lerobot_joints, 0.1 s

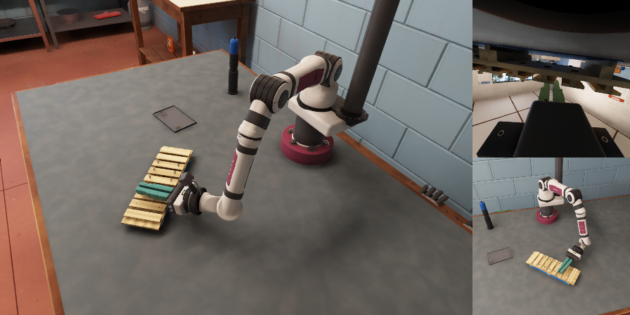R joints -21 75 84 -130 92 -51, 547 -33 59, 61 -78 -13, 79 62 -4, 6. Camera 667 580 685, -42 -63 -66, -85 53 4
{"j1.pos": -21.5, "j2.pos": 74.7, "j3.pos": 83.5, "j4.pos": -129.6, "j5.pos": 91.9, "j6.pos": -51.0, "grip.pos": 8}

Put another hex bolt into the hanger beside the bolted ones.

{"j1.pos": -21.4, "j2.pos": 75.0, "j3.pos": 83.2, "j4.pos": -129.7, "j5.pos": 91.9, "j6.pos": -51.0, "grip.pos": 0}
